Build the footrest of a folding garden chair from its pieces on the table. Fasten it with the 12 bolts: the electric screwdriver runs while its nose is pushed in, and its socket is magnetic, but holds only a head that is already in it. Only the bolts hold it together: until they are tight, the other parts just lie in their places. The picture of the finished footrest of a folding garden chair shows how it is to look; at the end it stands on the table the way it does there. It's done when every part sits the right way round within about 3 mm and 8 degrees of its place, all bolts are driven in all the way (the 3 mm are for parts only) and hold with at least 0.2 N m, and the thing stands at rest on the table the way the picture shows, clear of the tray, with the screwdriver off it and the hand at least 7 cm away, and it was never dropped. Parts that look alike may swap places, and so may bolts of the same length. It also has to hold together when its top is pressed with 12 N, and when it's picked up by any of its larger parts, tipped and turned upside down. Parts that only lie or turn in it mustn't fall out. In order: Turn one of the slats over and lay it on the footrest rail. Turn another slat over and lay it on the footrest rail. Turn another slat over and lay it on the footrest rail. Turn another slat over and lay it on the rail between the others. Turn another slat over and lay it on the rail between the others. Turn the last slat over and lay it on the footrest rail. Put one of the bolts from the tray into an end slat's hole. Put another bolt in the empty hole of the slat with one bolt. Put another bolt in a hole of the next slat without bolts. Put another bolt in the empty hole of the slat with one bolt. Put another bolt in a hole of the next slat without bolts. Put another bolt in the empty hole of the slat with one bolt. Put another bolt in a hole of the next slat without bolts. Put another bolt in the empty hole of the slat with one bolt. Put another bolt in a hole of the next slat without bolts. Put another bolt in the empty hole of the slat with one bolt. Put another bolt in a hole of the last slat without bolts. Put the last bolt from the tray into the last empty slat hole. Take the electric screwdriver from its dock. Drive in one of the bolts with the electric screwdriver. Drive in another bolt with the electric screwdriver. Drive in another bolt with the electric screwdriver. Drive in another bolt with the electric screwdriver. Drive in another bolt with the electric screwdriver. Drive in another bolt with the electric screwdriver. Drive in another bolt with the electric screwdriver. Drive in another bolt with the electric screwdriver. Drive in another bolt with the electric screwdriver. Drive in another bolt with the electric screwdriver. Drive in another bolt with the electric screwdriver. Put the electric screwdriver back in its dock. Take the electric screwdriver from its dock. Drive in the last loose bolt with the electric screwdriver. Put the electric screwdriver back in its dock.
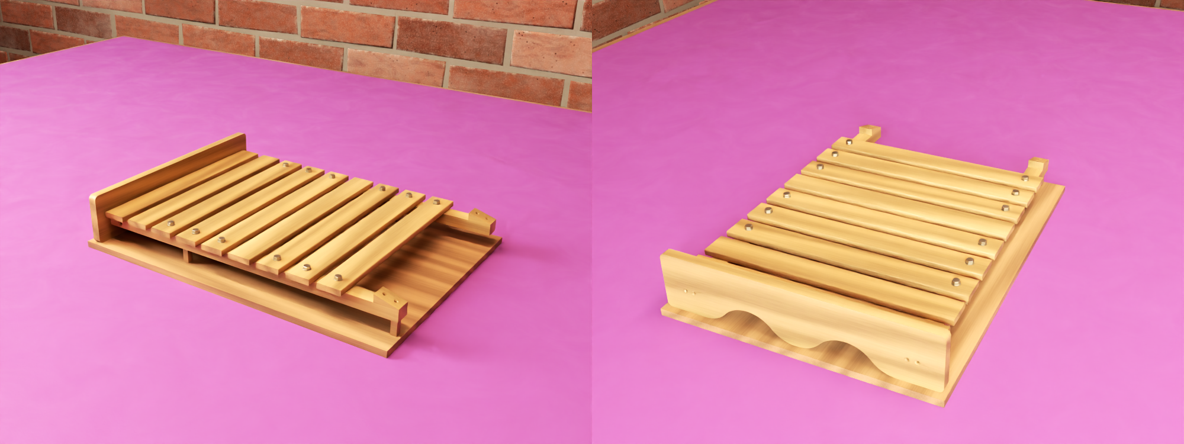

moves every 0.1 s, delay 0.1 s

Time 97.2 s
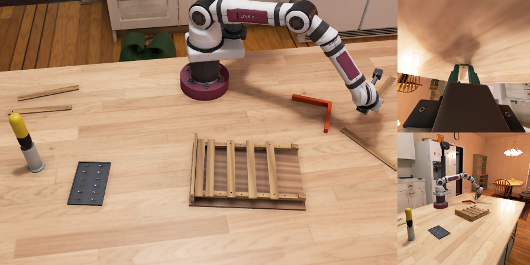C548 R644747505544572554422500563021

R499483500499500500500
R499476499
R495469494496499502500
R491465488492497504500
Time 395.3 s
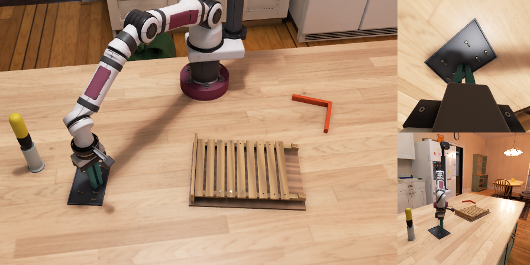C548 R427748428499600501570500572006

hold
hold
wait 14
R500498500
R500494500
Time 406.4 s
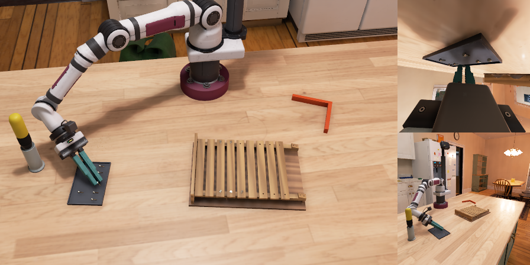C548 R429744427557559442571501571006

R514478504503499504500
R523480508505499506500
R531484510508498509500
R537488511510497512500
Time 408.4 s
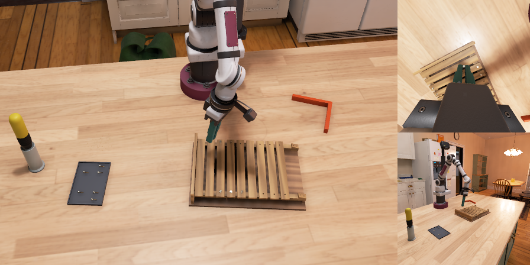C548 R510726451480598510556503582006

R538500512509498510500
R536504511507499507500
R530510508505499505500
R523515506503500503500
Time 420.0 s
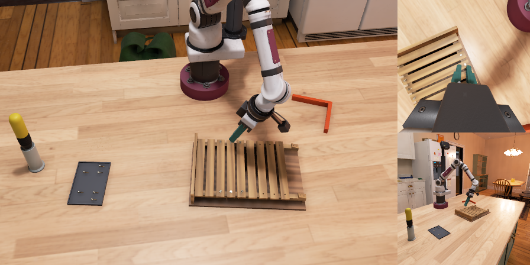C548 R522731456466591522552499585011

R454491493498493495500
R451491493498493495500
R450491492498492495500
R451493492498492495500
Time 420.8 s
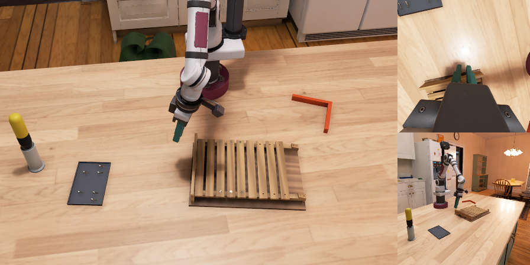C548 R481724451479597510532497595011

R450499493498492496500
R451500493498492496500
R452501492498492495500
R451503492498492495500
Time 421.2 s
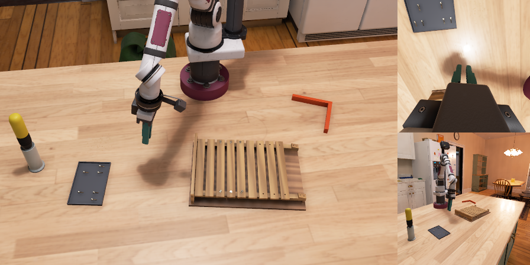C548 R460724448487599506521497598011

R450505492498493496500
R452508493498493496500
R456512494498493496500
R464516495498495498500
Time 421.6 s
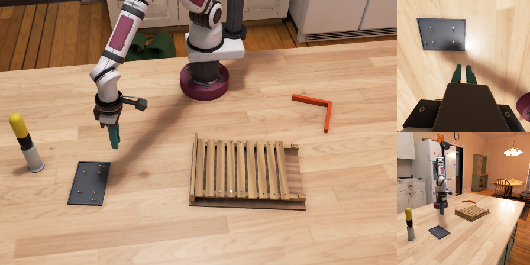C548 R439726445496600502510498600011

R472519496499497499500
R481520497
R490519498499499500500
R495514499
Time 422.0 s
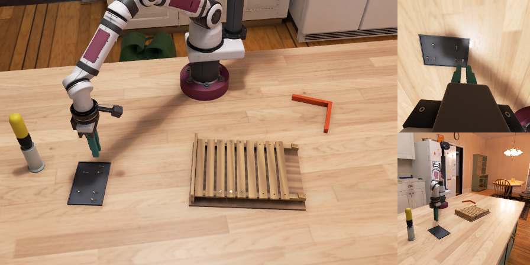C548 R427734444499600501504499600011

R498509500
R499505500
hold
hold
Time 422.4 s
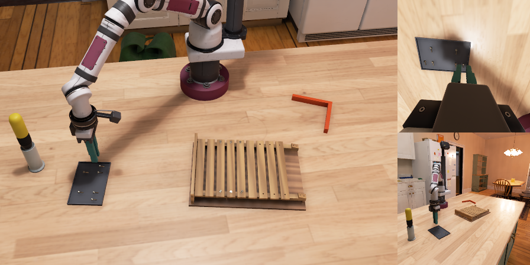C548 R425738444499600500504500600011

hold
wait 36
R500502500
R501504500502500500500
R502508500504501500500
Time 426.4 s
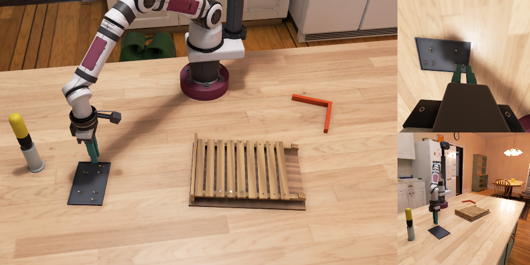C548 R425739444499600501504500600011

R502514500506501500500
R502517500506500500500
R502515499504500500500
R502511499
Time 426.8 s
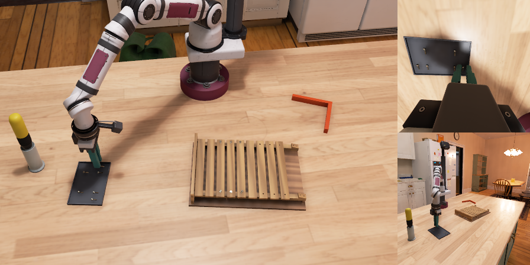C548 R426745444499600509504491600011

R501507500
R500504500500500500497
hold
R500501500500500500506
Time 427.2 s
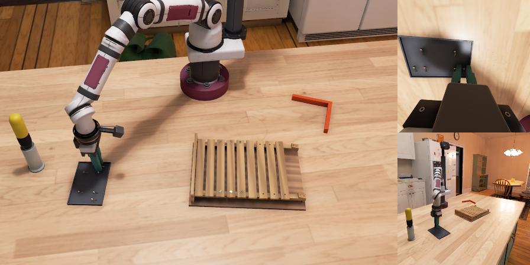C548 R427747444499600510505490599009

R500502499499500500497
R500501500
R500501500
hold
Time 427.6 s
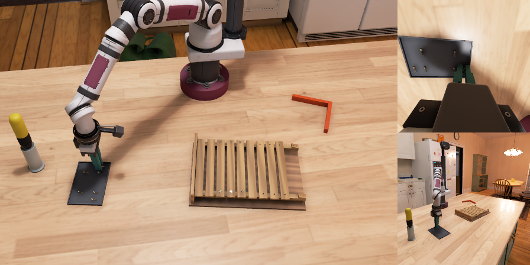C548 R427747444499600510505490599006

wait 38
R500499499
R500495499
R500492499500501500500
R499491500500504501500
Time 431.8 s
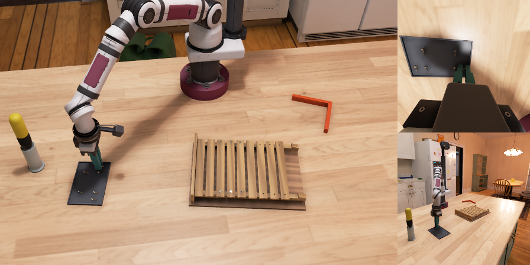C548 R427746444499600509505491599006

R499493499499508501500
R498495497498512500500
R497496495498515500500
R497498494498516501500
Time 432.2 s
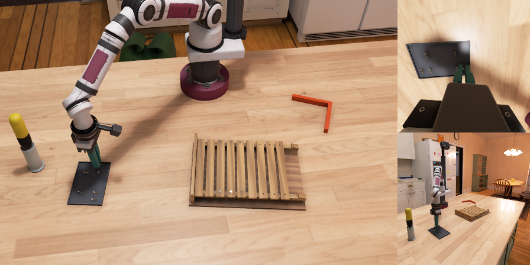C548 R426743443500600508519492598006

R496499493498517501500
R495499492498517501500
R495500492498517501500
R496500493498517501500
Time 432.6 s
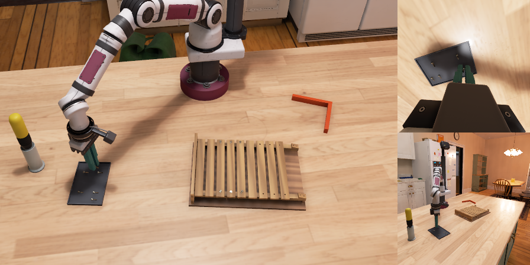C548 R424743439500600505544495590006

R496500494498516501500
R495500494498515501500
R496502494498513501500
R498503496498511501500
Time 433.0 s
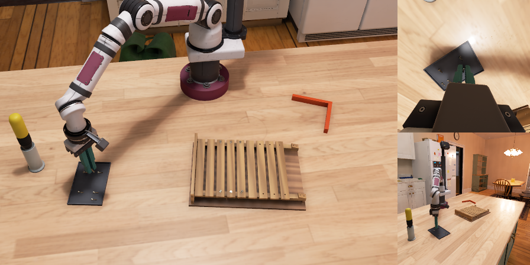C548 R422743437500600503564498577006

R499504497499509501500
R500505498499507500500
R500506499499504500500
R500507500
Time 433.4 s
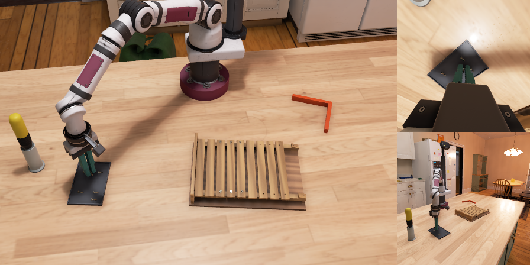C548 R422745436499600501573500568006

R500506500
R500504500
R500503500500500500505
hold
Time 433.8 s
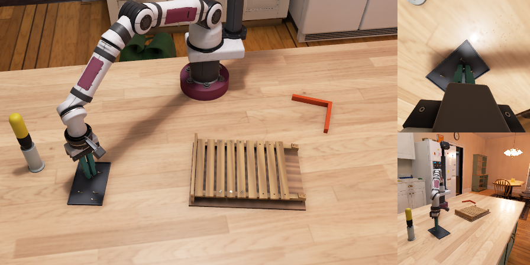C548 R422747436499600501574500568006

hold
hold
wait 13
R500499500
R500496500
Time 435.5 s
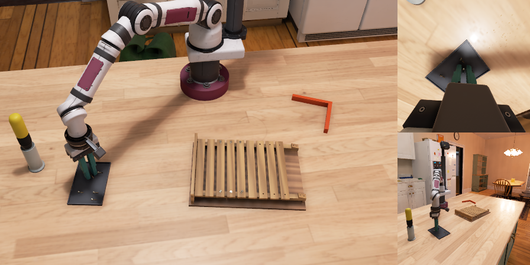C548 R422747436499600501574500568011

R500493500
R500491500497500497500
R500490500494500495500
R500491501492500492500
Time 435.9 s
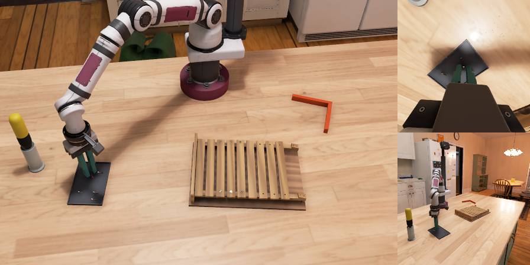C548 R422744436502600498574500568011

R499493502490500490500
R496495503489500489500
R495497504488501488500
R495498505487500488500
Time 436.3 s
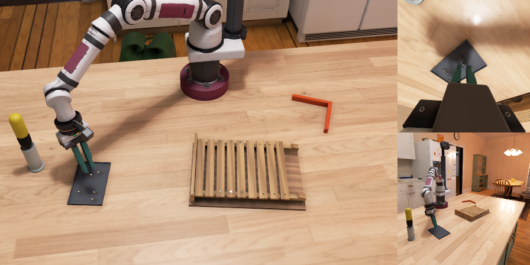C548 R421741437516597482574500568011

R496498505487500488500
R496498505487500488500
R495498505487500488500
R495498505487500488500
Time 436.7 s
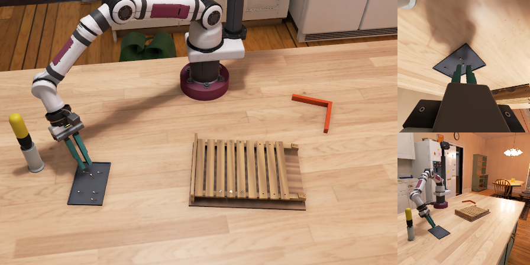C548 R419740439533587464574500568011

R495497505487500489500
R495497505488501489500
R496498504489501490500
R497500503490500491500
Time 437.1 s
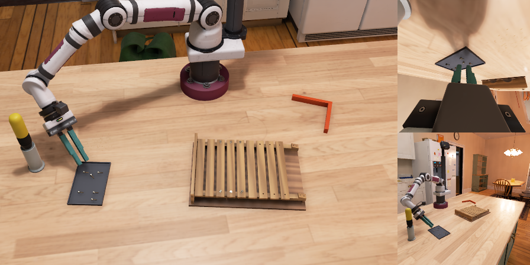C548 R417739441546572449574500567011

R497501502491500492500
R499503501493500494500
R501505500495500496500
R501505499
